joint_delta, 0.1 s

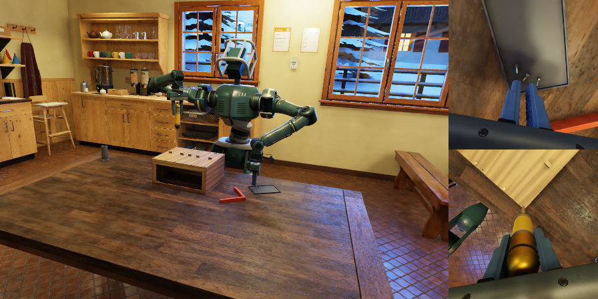R joints 125 70 -97 129 -65 102 7, 314 -268 1115, 0 0 -100, 81 -59 0, 31. L joints 86 49 -120 110 -104 61 163, 391 227 798, 0 0 -100, 99 14 0, 9. Torso joints 407. Base. Camera 1799 502 1369, -92 -29 -27, -32 95 5

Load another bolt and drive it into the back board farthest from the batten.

R501500501500501501500469 L500501500500500499498501 B500500500
